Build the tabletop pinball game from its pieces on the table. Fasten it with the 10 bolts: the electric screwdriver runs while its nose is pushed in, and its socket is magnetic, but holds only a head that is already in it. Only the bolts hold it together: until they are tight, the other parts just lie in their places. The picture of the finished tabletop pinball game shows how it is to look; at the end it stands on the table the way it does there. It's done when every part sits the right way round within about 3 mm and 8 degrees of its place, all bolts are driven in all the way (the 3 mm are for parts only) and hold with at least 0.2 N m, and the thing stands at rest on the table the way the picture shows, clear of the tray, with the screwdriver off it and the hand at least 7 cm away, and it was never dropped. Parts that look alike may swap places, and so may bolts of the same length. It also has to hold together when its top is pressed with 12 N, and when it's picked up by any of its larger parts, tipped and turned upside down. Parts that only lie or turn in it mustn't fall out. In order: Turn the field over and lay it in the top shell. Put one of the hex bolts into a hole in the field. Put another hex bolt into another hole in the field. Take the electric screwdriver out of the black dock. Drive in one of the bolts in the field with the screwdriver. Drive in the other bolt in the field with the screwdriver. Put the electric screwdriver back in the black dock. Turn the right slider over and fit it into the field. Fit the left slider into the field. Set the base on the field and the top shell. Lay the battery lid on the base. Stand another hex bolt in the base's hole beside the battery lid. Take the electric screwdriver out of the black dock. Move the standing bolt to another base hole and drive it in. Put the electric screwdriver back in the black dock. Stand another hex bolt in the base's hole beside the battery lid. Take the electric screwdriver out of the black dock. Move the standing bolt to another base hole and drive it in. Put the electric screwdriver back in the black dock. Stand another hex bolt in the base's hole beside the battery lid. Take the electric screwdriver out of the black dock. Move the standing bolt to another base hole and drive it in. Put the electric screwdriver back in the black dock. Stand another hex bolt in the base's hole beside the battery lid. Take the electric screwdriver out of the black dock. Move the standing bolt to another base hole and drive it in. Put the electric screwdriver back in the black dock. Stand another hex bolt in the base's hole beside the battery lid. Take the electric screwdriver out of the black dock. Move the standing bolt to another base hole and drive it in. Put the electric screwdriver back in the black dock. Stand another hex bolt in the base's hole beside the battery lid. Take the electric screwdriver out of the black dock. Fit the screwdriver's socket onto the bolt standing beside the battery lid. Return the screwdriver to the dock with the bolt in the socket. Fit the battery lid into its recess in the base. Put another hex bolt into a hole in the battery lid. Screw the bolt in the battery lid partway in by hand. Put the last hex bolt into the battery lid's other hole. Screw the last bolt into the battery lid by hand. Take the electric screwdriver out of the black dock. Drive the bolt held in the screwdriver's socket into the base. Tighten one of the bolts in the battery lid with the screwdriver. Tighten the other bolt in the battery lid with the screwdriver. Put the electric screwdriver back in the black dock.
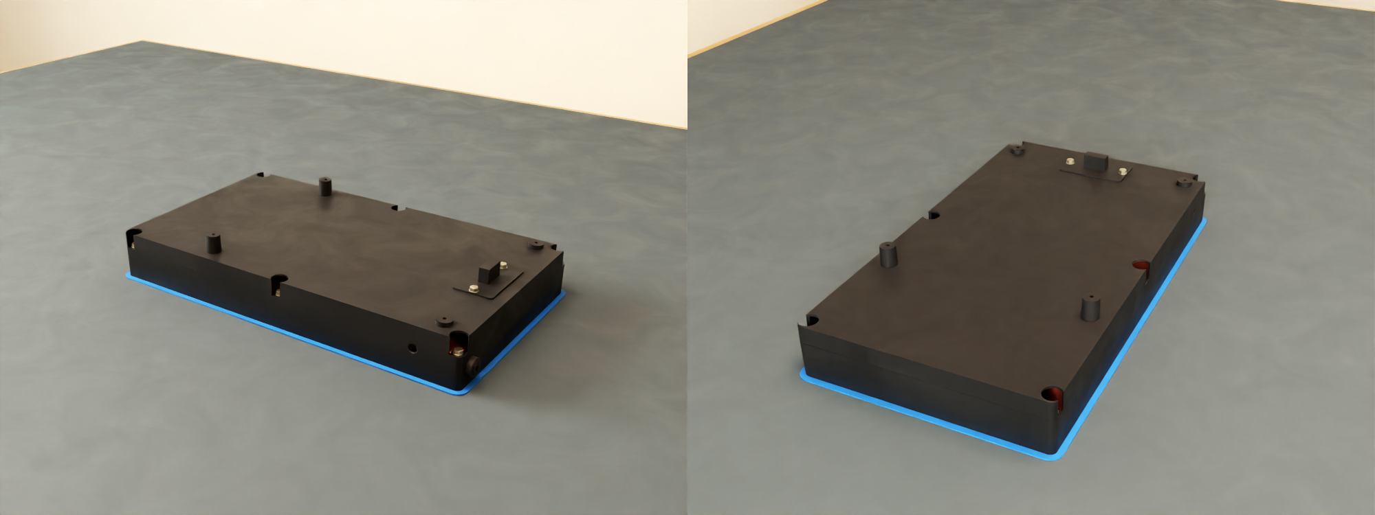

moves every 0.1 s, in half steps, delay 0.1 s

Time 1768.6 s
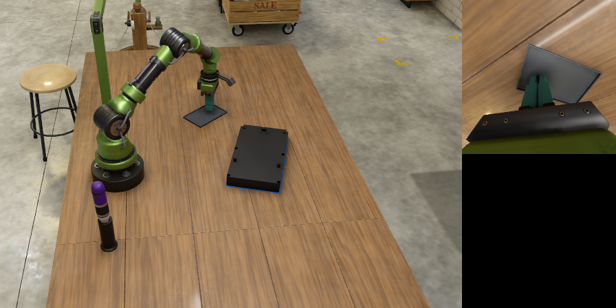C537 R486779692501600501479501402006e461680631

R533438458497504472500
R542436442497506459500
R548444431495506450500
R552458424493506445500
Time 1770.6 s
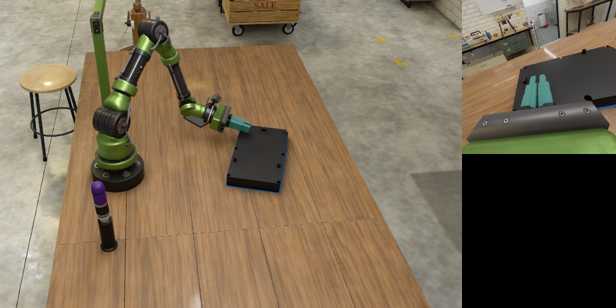C537 R524764638595524481480506402006e444676642

hold
hold
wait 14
R500504500
R498510499
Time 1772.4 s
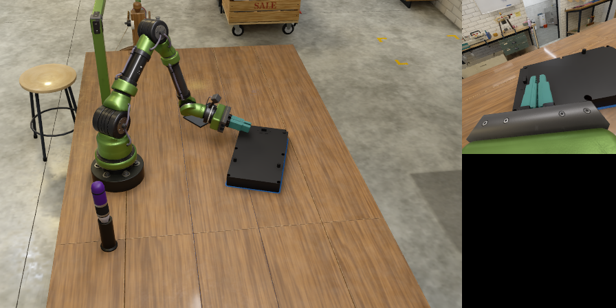C537 R524764638595524481480506402006e443676642

R498516499
R500518500
R500514500
R498510499
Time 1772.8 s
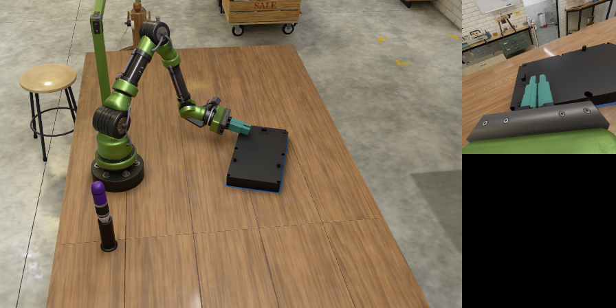C537 R524766638595524481480506402006e445679643

hold
R500502500
hold
hold
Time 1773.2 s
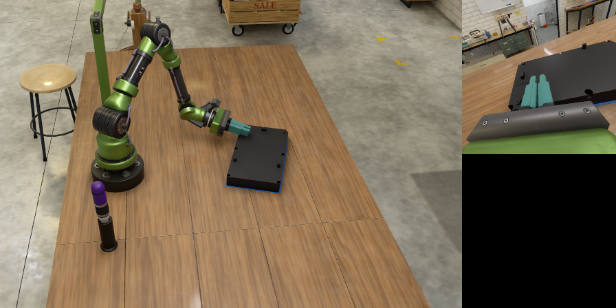C537 R523768638595524481480506402006e445680644

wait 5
R500502500500500500514
hold
hold
hold
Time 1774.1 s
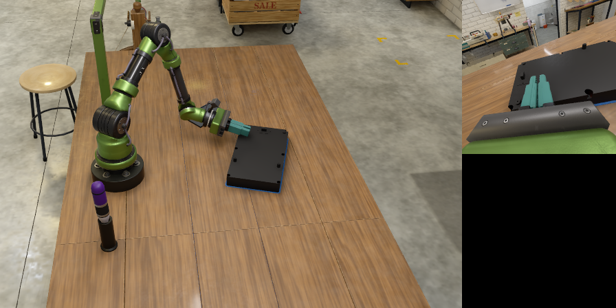C537 R523768638595523481479506402006e445680644

hold
hold
hold
R500498500504494514500
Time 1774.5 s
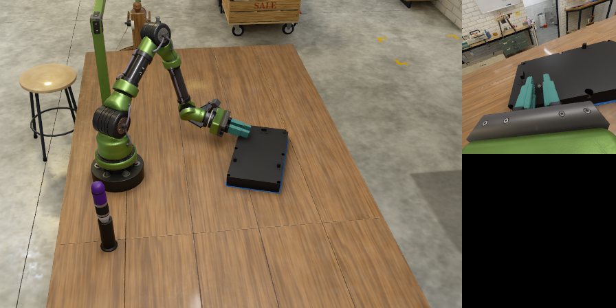C537 R523768638595524481480506402020e445680644

R501496503510486533500
R501498503514482542500
R497502501510482545500
R498502499509480545500
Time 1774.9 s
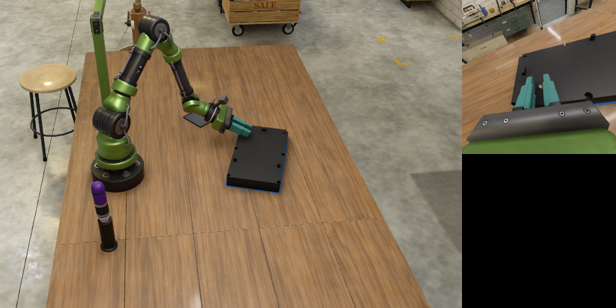C537 R524768638588547493488509401020e446670633

R498502499505476544500
R496504501501474542500
R495504503498474544500
R496504501497474543500
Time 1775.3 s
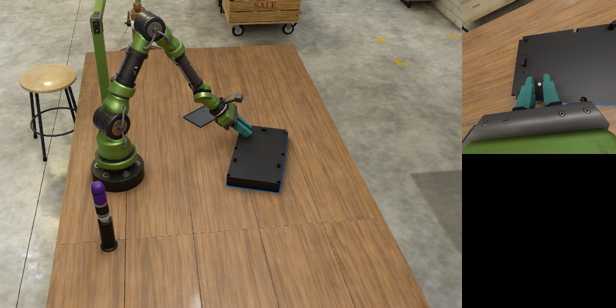C537 R523768638568573508502509400020e445661618

R495504503495470541500
R493506502492468537500e503510522
R494504500488468536500
R494504498485466533500
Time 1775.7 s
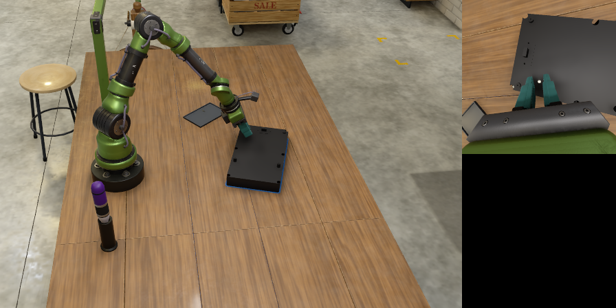C537 R522769638541590516522507403020e444662620

R494504498483464532500
R496504494482464530500
R496504494483464528500
R495504496481462525500
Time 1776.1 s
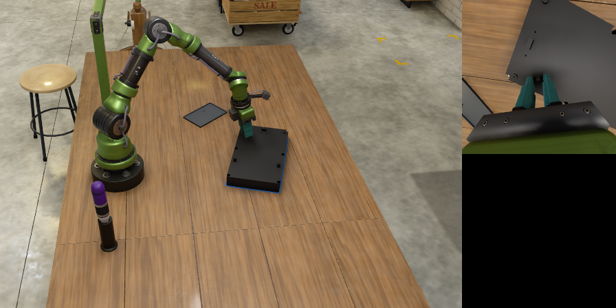C537 R521770637515598511546503411020e449666623

R497504495480460523500
R499502497485472514500
R499500497494488506500
hold
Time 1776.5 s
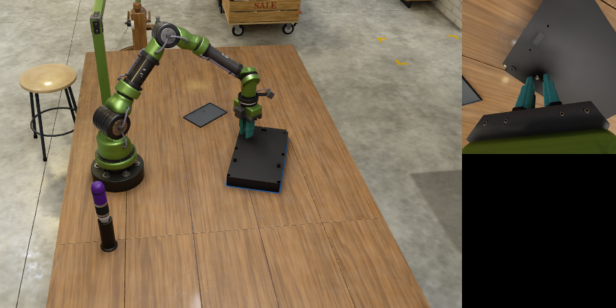C537 R520770637500600500566500424020e455672626

hold
hold
hold
hold
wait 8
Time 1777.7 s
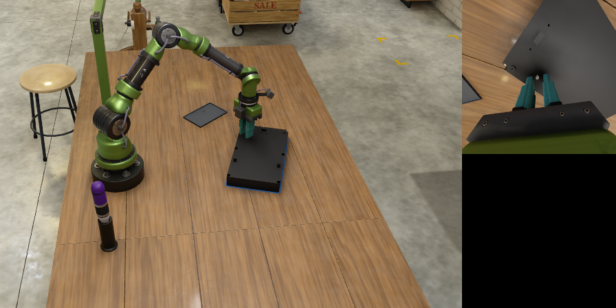C537 R520770636499600500566501425020e455672626

hold
hold
hold
hold
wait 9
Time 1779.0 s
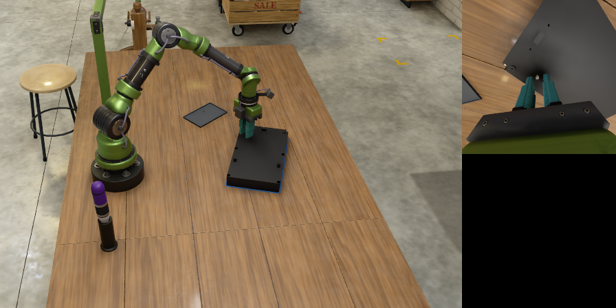C537 R520770636499600500566501425020e455672626

hold
hold
hold
hold
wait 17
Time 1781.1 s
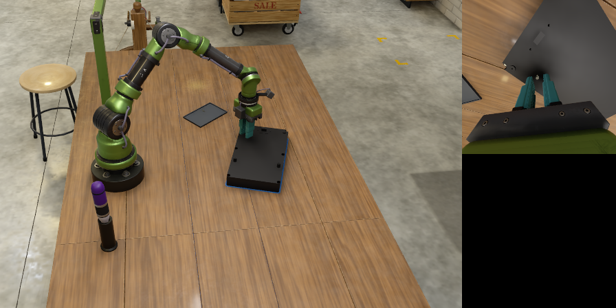C537 R520770636499600500566501425020e455672626

hold
hold
hold
hold
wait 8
